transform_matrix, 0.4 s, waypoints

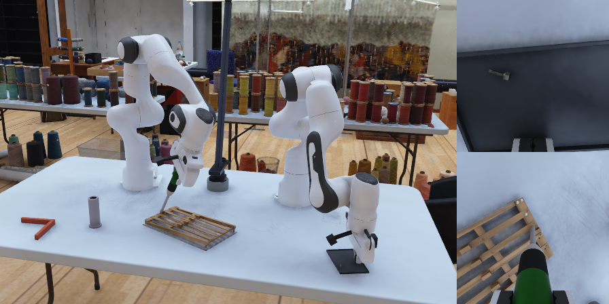R 409 -59 196, -15 -42 -90, -77 -52 37, 32. L 535 602 22, 0 0 -100, -97 -23 0, 2. Camera 1976 465 808, -93 -20 -30, -21 98 2
right matrix: 0.622 -0.769 -0.148 0.409 -0.744 -0.523 -0.416 -0.059 0.242 0.369 -0.897 0.196; gripper: 0.032
left matrix: 0.229 -0.973 0.001 0.535 -0.973 -0.229 0.002 0.602 -0.002 -0.002 -1.000 0.022; gripper: 0.002

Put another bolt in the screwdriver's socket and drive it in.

right matrix: 0.623 -0.768 -0.148 0.409 -0.742 -0.520 -0.422 -0.080 0.247 0.373 -0.894 0.229; gripper: 0.000
left matrix: 0.228 -0.974 0.001 0.535 -0.974 -0.228 0.002 0.601 -0.002 -0.002 -1.000 0.022; gripper: 0.000
